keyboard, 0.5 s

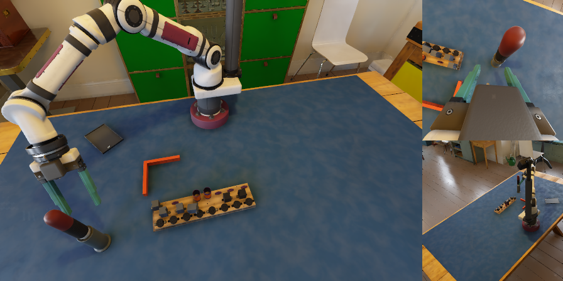R -329 457 185, 18 87 -46, -92 -2 -39, 56. Camera 614, -2 77 64, 100 3 0

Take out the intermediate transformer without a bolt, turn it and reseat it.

> d86 f12 w60 k2 q18 j4 x28
